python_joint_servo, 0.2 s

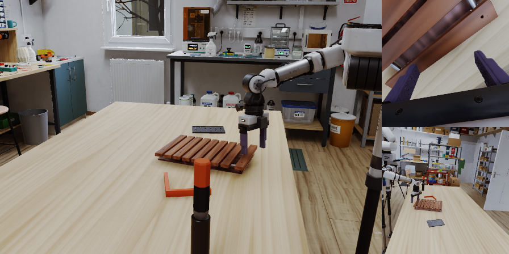R joints 104 95 -108 128 -94 75 62, 498 -240 64, -6 5 -100, -63 -78 0, 90. Torso joints 658. Base. Camera 533 957 494, 15 -94 -29, -99 -16 1
arm.servo_j([1.824, 1.655, -1.888, 2.230, -1.634, 1.305, 1.074])
arm.gripper.move(0.090)
torso.move(0.658)
base.move(0.000, 0.000, 0.000)

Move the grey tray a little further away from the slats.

arm.servo_j([1.835, 1.682, -1.871, 2.271, -1.640, 1.295, 0.947])
torso.move(0.648)
